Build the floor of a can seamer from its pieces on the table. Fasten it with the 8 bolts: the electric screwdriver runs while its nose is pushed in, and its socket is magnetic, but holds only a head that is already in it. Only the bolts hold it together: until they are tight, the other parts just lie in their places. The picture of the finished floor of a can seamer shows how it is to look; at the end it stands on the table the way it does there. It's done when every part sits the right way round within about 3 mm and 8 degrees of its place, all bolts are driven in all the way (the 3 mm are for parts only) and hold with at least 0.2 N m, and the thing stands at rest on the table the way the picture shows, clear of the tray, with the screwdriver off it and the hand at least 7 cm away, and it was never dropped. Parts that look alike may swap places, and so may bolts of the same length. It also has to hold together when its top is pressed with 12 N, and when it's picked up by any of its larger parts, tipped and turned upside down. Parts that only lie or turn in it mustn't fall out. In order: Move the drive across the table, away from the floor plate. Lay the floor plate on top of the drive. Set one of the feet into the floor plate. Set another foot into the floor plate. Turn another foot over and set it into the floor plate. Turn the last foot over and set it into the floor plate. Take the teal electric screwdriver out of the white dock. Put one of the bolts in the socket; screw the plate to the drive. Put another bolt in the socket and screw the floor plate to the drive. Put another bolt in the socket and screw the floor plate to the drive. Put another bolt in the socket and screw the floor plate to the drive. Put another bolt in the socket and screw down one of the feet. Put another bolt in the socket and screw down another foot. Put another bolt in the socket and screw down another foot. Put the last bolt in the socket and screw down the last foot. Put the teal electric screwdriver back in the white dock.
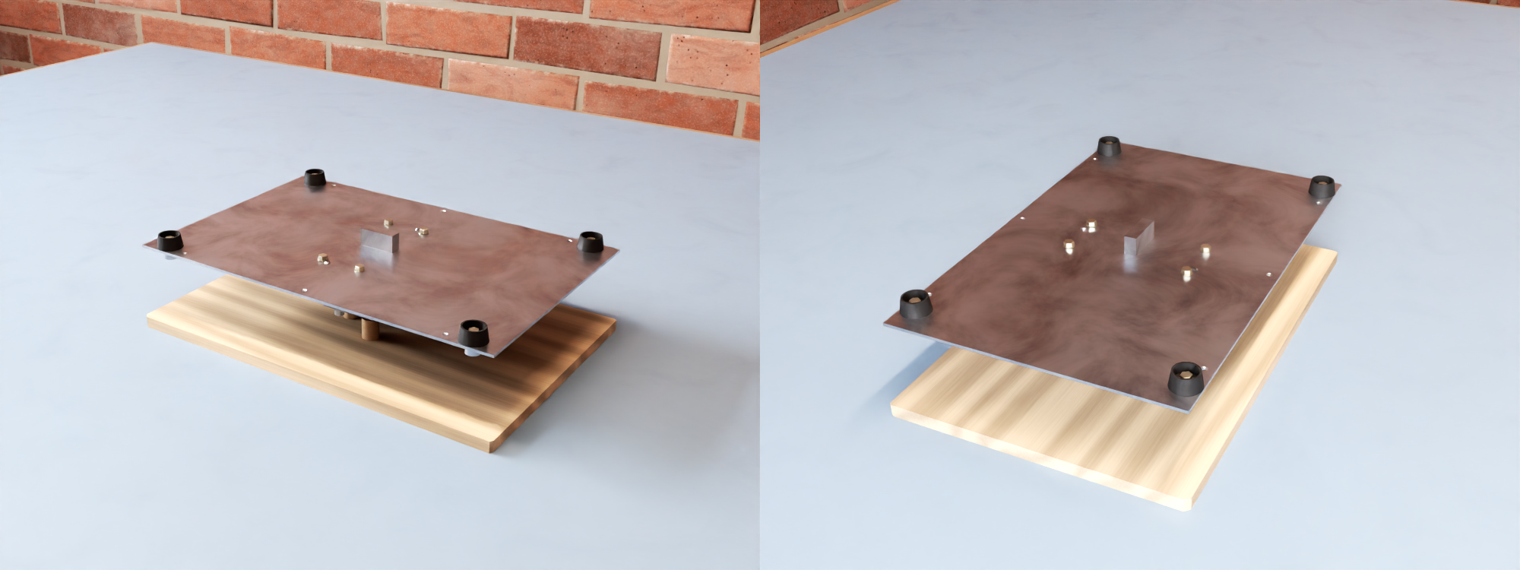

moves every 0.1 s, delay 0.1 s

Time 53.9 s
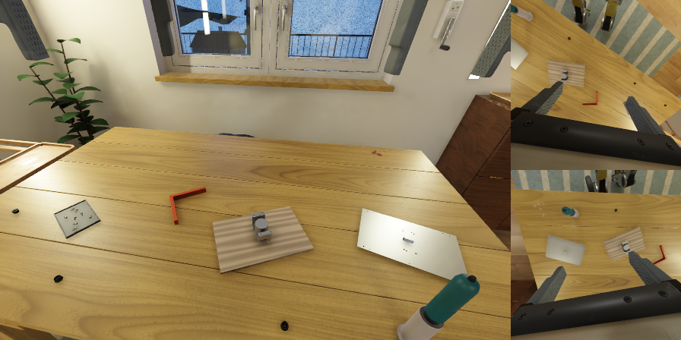C535 R558515323494600499400494495110e602481266 L464508310501600500402501482110e415486268 E491535

R511503497498516510500
R512504497497518511500e515508486
R513505496495520513500
R512505496494522515500e517512485
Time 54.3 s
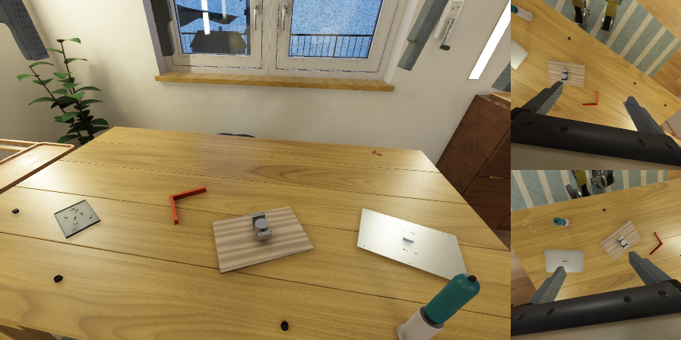C535 R563517322478598499405479521110e608485261 L464508310501600500402501482110e415486268 E491535

R511506496493523516500
R510506496491524518500e518517485
R509508497489525520500
R507508498487525522500e519523486
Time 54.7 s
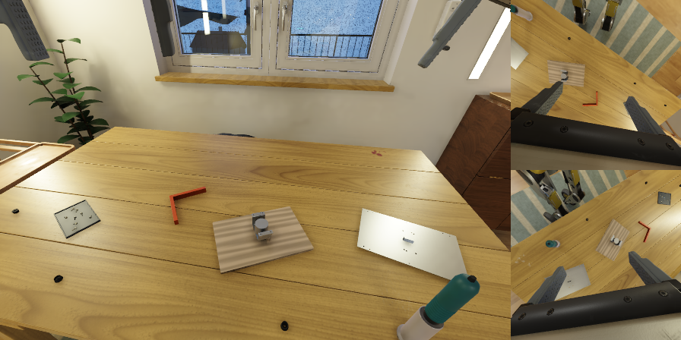C535 R568519321453588500426461556110e617493254 L464508310501600500402501482110e415486268 E491535

R504508499484524523500
R501508500481524525500e517528490
R499508502478522526500
R496507503476520527500
